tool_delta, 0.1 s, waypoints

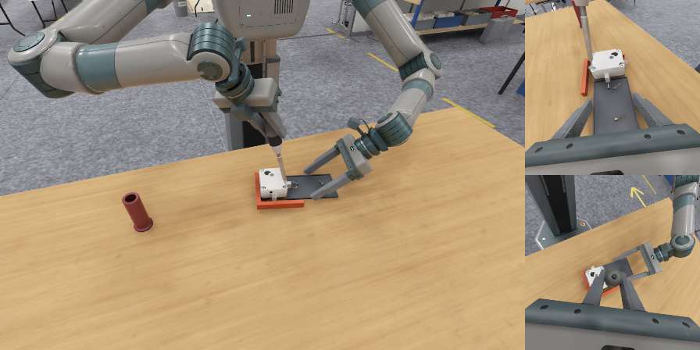R 30 377 551, 43 83 34, 86 -27 -43, 32. L 149 569 569, -72 69 -5, -7 0 100, 96. Base. Camera 589, 0 69 73, 100 0 0

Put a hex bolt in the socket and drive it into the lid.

R500500500500500500491 L508501509500501501490 B500500501
